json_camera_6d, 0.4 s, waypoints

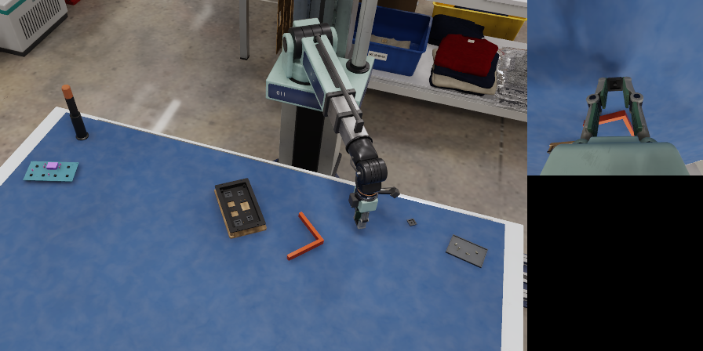R 307 143 1656, -1 68 73, 21 72 -66, 24. Base. Camera 1390, 1 -66 -75
{"arm": {"position": [0.307, 0.143, 1.656], "rotation": [0.977, -0.147, 0.153, 0.212, 0.717, -0.664], "gripper": 0.024}, "base": [0.000, 0.000, 0.000]}

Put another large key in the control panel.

{"arm": {"position": [0.135, 0.114, 1.659], "rotation": [0.968, -0.174, 0.181, 0.250, 0.717, -0.651], "gripper": 0.014}, "base": [0.000, 0.000, 0.000]}
